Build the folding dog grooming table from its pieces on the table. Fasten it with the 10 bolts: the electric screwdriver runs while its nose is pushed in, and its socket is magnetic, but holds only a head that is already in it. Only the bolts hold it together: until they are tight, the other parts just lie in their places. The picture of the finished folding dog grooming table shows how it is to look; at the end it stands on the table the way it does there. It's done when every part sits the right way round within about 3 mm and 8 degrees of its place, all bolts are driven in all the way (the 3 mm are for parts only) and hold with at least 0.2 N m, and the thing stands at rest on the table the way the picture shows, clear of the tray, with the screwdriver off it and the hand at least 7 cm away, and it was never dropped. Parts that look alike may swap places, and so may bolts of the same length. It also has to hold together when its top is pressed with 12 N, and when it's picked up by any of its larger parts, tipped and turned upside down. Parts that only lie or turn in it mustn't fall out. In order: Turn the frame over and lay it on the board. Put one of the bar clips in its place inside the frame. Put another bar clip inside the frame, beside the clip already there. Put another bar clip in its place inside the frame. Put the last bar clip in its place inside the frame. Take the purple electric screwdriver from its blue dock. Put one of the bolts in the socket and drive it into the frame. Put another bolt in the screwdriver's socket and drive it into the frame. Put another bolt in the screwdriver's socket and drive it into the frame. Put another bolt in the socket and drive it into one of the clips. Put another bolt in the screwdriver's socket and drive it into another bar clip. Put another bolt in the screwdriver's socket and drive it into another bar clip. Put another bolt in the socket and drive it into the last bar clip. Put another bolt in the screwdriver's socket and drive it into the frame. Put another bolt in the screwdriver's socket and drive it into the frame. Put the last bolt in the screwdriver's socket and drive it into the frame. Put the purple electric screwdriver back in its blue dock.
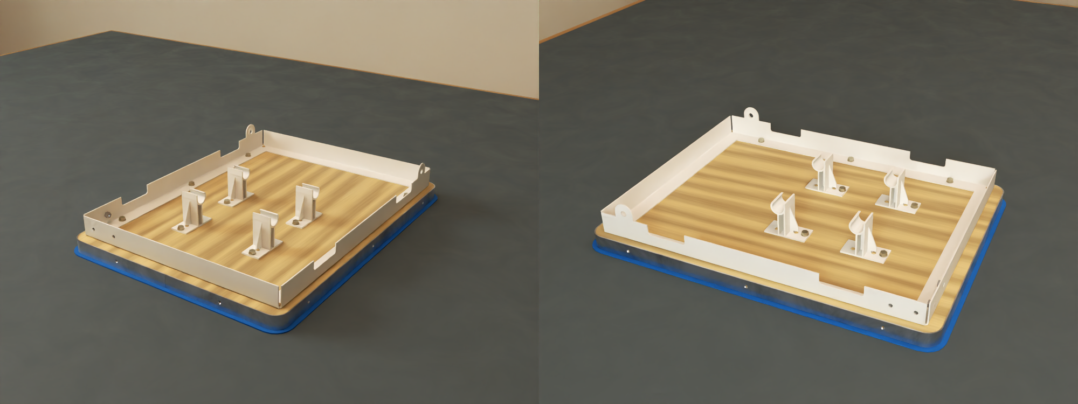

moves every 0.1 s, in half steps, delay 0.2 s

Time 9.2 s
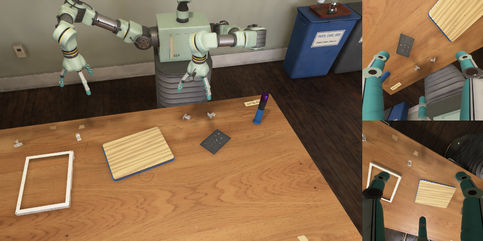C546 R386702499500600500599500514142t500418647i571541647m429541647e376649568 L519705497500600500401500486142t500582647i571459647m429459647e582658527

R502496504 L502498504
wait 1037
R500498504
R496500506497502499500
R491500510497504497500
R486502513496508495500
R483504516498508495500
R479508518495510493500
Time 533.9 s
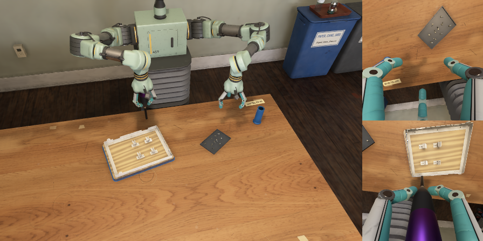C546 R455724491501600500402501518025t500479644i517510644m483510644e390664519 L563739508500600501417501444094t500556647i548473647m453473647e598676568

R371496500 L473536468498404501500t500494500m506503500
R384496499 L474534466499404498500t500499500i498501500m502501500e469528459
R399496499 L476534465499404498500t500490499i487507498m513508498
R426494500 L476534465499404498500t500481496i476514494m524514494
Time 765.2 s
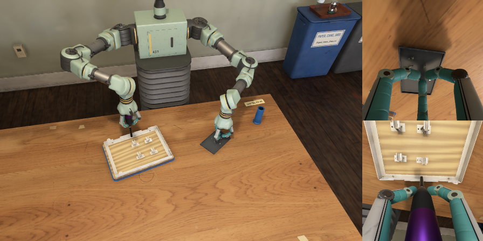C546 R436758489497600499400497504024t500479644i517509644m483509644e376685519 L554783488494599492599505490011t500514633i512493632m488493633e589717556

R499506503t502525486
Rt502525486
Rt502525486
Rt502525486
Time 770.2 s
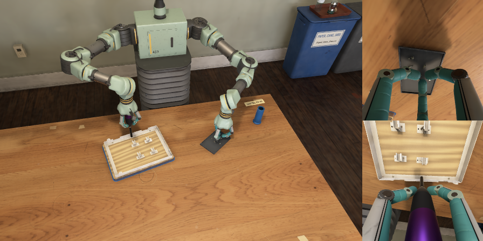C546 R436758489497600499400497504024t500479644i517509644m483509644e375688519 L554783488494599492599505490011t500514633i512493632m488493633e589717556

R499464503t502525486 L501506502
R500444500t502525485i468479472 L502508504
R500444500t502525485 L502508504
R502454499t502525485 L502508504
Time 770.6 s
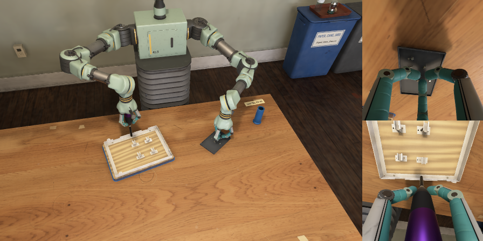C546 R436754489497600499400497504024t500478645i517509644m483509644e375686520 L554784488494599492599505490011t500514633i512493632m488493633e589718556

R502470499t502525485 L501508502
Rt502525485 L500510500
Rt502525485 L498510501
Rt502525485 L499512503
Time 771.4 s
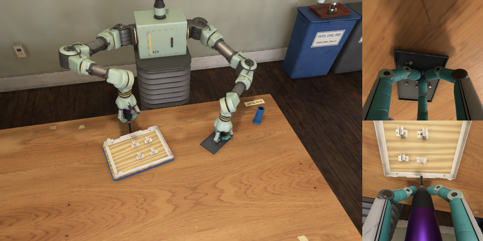C546 R436747489497600499400497504024t500478645i517509644m483509644e375682520 L554788488494599492599505490011t500514633i512493632m488493633e588720557

Rt502525485 L499504503
Rt502525485 Lt500500501m501501500
Rt502525485 Lt500499500i499501500m502501499
Rt502525485 Lt500497499i496502498m504503497
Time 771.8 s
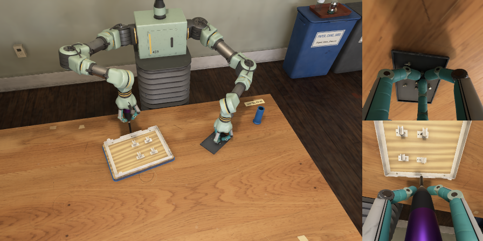C546 R436747489497600499400497504024t500478645i517509644m483509644e375682520 L554789488494599492599505490010t500513632i511493632m488493633e588721556

Rt502525485 Lt500496497i494504496m507504495
Rt502525485m523486484 Lt500496498i494504496
Rt502525485 Lt500497499
Rt502525486i468480473 Lt500499501i498501500m502500500
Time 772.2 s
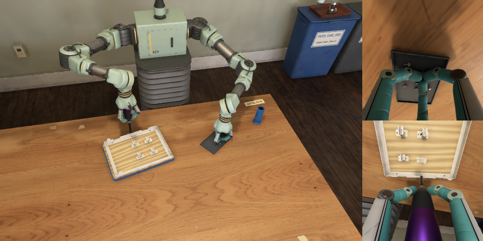C546 R436748489497600499400497504024t500478645i517509644m483509644e375682520 L554790488494599492599505490001t500510630i508496630m493496629e588721556

Rt502525486 Li499500500m501500501
Rt502525485
Rt502525485i468479472 Li498501500
Rt502525485 Lt500499500
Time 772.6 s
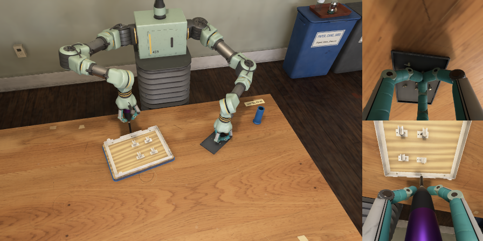C546 R436747489497600499400497504024t500478645i517509644m483509644e375682520 L554789488494599492599505490000t500509630i507496630m494496630e588721556

Rt502525485 L501496502i498501499
Rt502525485 L501492502t500498500m502501499
Rt502525486 L501478502i498501499
Rt502525486 L499460503
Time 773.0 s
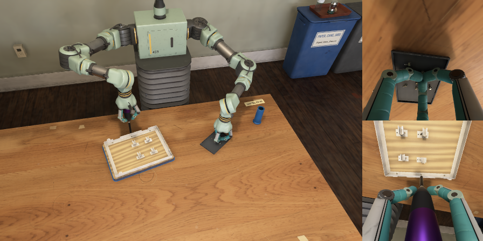C546 R436747489497600499400497504024t500478644i517509644m483509644e375682520 L554789488494599492599505490000t500509631i507496631m493496630e588721556

Rt502525485 L501450502i497502498
Rt502525485 L501450502
Rt502525485 L501462502
Rt502525486 L501478502
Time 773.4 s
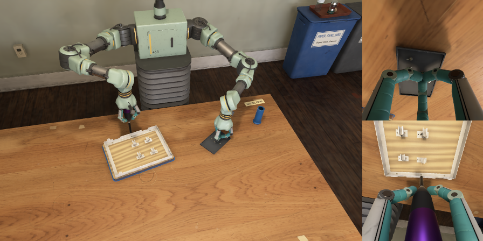C546 R436747489497600499400497504024t500478644i517509644m483509644e375682520 L554783488494599492599505490000t500508631i507496631m493496631e589718556

Rt502525486
Rt502525486
Rt502525485
Rt502525485
Rt502525486
Rt502525486
Rt502525486
Rt502525485
Rt502525485
Rt502525486
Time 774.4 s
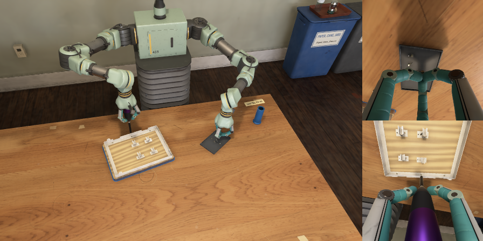C546 R436747489497600499400497504024t500478644i517509644m483509644e375682520 L555780488494599492599505490000t500508631i507496631m493496631e589716556

Rt502525486
Rt502525486
Rt502525486
Rt502525486
Rt502525486
Rt502525486
Rt502525486
Rt502525486
Rt502525486i469479473
Rt502525486
Rt502525485i468479472
Rt502525485
Rt502525485
Rt502525486i469479473
Rt502525486
Rt502525485
Rt502525485i468479472
Rt502525485
Rt502525485
Rt502525486i469479473
Rt502525486
Rt502525485
Rt502525485i468479472
Rt502525485
Rt502525485
R501492502t502525486i469479473 L501492502
R502486504t502525486 L501484502
R502474504t502525485 L501466502m503502499
R500460504t502525485i468479472 L499446503
R502444504t502525485 L493428505497514503500
R507430506t502525485 L482420508491540510500t500498499i497502498
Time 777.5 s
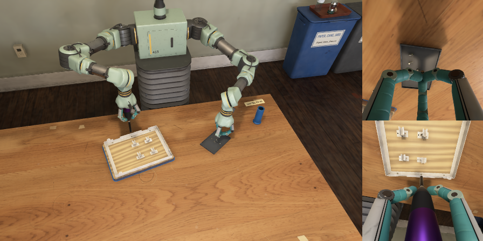C546 R436745489497600499400497504024t500478645i517509644m483509644e375681521 L555777488494599492599505490000t500508631i507496631m494496631e590715556

R518420507t502525486i469479473 L469426509486566517500
R532414508500502500500t502525486 L463444510478580520500
R548416510500504500500t502525485i468479472 L458462510475586522500
R565424509500506500500t502525485 L456476510469588520500
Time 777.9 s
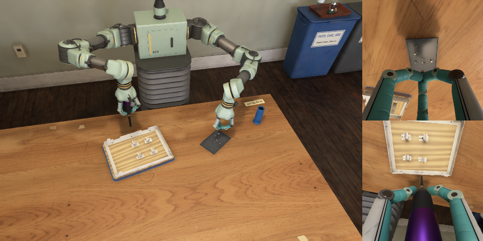C546 R438734489497600499400497505024t500478645i517509644m483509644e376675521 L551765488485598489593510466000t500508631i507496631m494497631e592709558

R581438510500506500500t502525485 L456480510465586520500
R591452513500508500500t502525486 L455484511460586518500
R594464515500508500500t502525486 L455486511455584517500
R595468517500508500500t502525486 L453490512453582516500
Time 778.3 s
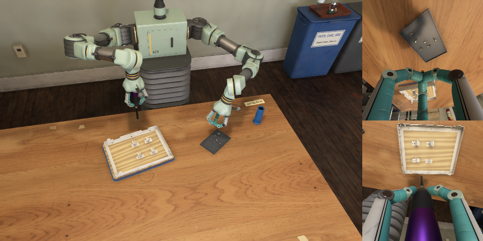C546 R450722491497600499400497508024t500478644i517509644m483509644e385667520 L543760489467593484562508422000t500508631i507496631m494497631e595710561

R596470515500508500500t502525486 L455490511448578516500
R596470515t502525485 L456488510443576514500
R599470516499508498500t502525486 L456488510440574513500
R599470516499508498500t502525485 L456488509437572510500
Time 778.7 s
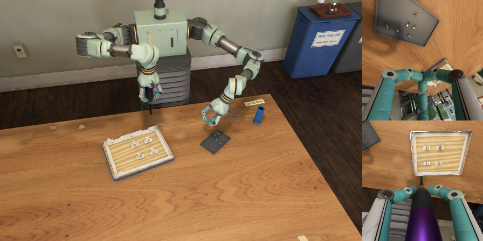C546 R466717493496600499401497513024t500478645i517509644m483509644e400663516 L534758491449583479518486403000t500508631i507496631m494497631e598714565

R597472516499508498500t502525485 L456490509432568510500
R593472514499506498500t502525485 L454492509430564509500
R587476514499506498500t502525485 L455492511428560510500
R583482514500506500500t502525485 L452490510425558509500
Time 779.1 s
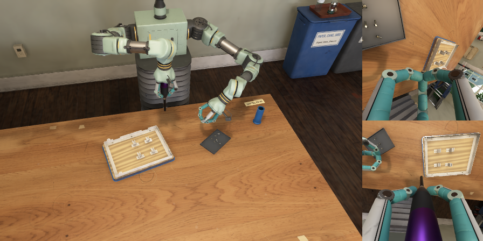C546 R484713495497600500401497517024t500478644i517509644m483509644e416660515 L527756492434570474480450416000t500508631i507496631m494497631e599720569

R565496513500506500500t502525485 L452490510421554509500
R541510508t502525486 L450492511417550506500
R517518504t502525485 L452492510415546507500
R501518502t502525485 L450492511413542506500
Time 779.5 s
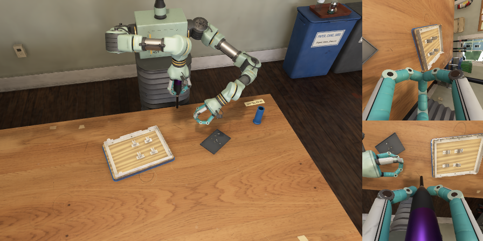C546 R498711498496600500402496520024t500478644i517509644m483509644e431658517 L518755493421554471460419457000t500508631i507496631m494497631e598728572

R496512502t502525485 L449492509410538504500
R496506502t502525485 L450492511410534504500
Rt502525486 L454490509409530503500
R497498503t502525486 L454490509408524503500
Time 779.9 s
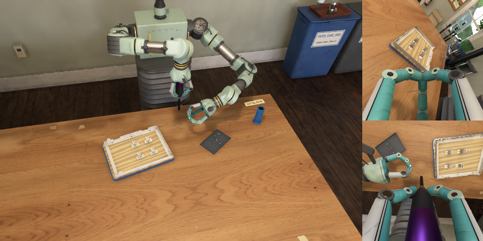C546 R499715498497600500402497521024t500478644i517509644m483509644e433661516 L510754494412536468458410514000t500508631i507496631m494497631e595738575

R497498503t502525486 L458490508412518504500
Rt502525485 L459492507421514504500
Rt502525485 L467492506437510501500
Rt502525486m523487485 L476494506454506500500
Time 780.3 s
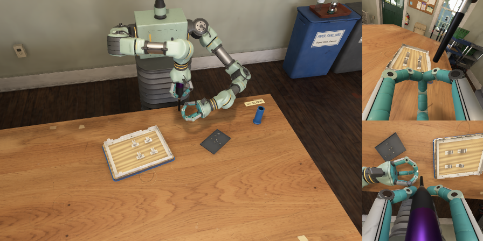C546 R499715498497600500402497521024t500478645i517509644m483509644e433661516 L502752496407517467465431563000t500508631i507496631m494497631e589750578

Rt502525486 L486494504472502501500
R499496503t502525486 L493496503
Rt502525486i469479473
Rt502525486
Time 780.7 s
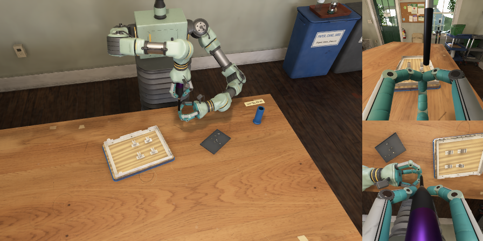C546 R499715498497600500402497521024t500478645i517509644m483509644e433661516 L499751496406507467468449580000t500508631i507496631m494497631e583757579

Rt502525485
Rt502525485i468479472
Rt502525485
Rt502525486
Rt502525486i469479473
Rt502525486
Rt502525485
Rt502525485i468479472
Rt502525485
Rt502525486
Rt502525486i469479473
Rt502525485
Rt502525485
Rt502525485i468479472
Rt502525485
Rt502525486
Rt502525486i469479473
Rt502525485
Rt502525486
Rt502525485i468479472
Rt502525485
Rt502525486
Rt502525485i469479473
Rt502525485
Rt502525486
Rt502525485i468479472
Rt502525485
Rt502525486
Rt502525485i469479473
Rt502525485
Rt502525486
Rt502525485i468479472
Rt502525485
Rt502525486
Rt502525485i469479473
Rt502525485
Rt502525486
Rt502525485i468479472
Rt502525485
Rt502525485m522486485
Rt502525485i469479473
Rt502525486
Rt502525485i468479472
Rt502525485
Rt502525485
Rt502525485
Rt502525485
Rt502525485
Rt502525485
Rt502525485
Rt502525485
Rt502525485
Rt502525485
Rt502525485
Rt502525485
Rt502525485
Rt502525485
Rt502525485
Rt502525485
Rt502525485
Rt502525485
Rt502525485m523487485
Rt502525485
Rt502525485i469479473
Rt502525485
Rt502525485
Rt502525485
Rt502525485
Rt502525485
Rt502525485
Rt502525485
Rt502525485
Rt502525485
Rt502525485
Rt502525485
Rt502525485
Rt502525485
Rt502525485
Rt502525485
Rt502525485
Rt502525485
Rt502525485
Rt502525485
Rt502525485
Rt502525485
Rt502525485
Rt502525485
Rt502525485
Rt502525485
Rt502525485
Rt502525485
Rt502525485
Rt502525485
Rt502525485
Rt502525485
Rt502525485
Rt502525485
Rt502525485
Rt502525485
Rt502525485
Rt502525485
Rt502525485
Rt502525485
Rt502525485
Rt502525485
Rt502525485
Rt502525485
Rt502525485
Rt502525485
Rt502525485
Rt502525485
Rt502525485
Rt502525485
Rt502525485
Rt502525485
Rt502525485
Rt502525485
Rt502525485
Rt502525485
Rt502525485
Rt502525485
Rt502525485
Rt502525485
Rt502525485
R497498499t502525485
R499502494t502525485
R499506494t502525485
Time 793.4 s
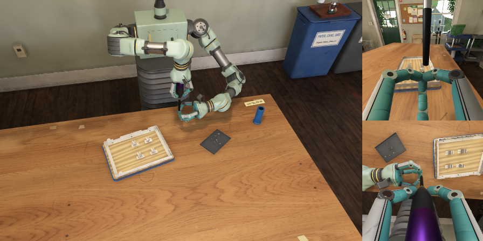C546 R499715498497600500402497521024t500478644i517509644m483509644e433661516 L499751496406507466468450580000t500508631i507496631m494497631e583757579

R499508498t502525485
R498510501t502525485
R497512503t502525485
R497510503t502525485
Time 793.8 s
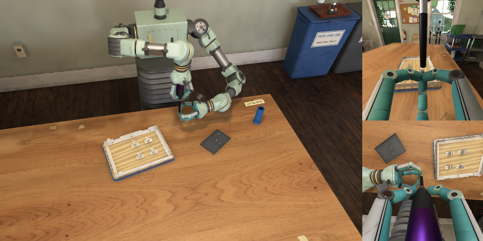C546 R500717496497600500402497521024t500478644i517509644m483509644e433662515 L499751496406507466468450580000t500508631i507496631m494497631e583757579

Rt502525485
Rt502525485
Rt502525485
Rt502525485
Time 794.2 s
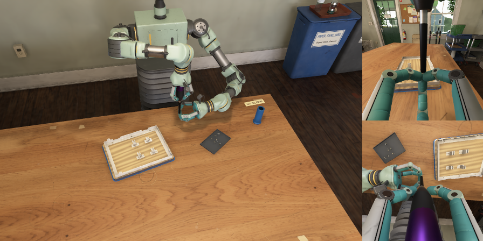C546 R500719497497600500402497521024t500478644i517509644m483509644e433664515 L499751496406507466468450580000t500508631i507496631m494497631e583757579

Rt502525485
Rt502525485
Rt502525485
Rt502525485
Rt502525485
